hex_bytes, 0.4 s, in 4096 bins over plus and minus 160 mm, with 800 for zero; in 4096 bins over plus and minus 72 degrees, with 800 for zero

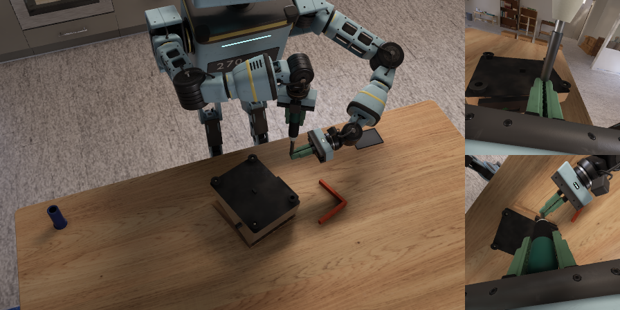R 166 1165 1052, 1 100 0, 98 -1 -22, 32. L 175 1342 1054, -94 14 -30, -30 0 95, 3. Base. Camera 2300, -2 79 62, 100 2 0

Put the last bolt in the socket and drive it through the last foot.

80E81A7FB800800800FFF800800800800800800FFF800800800
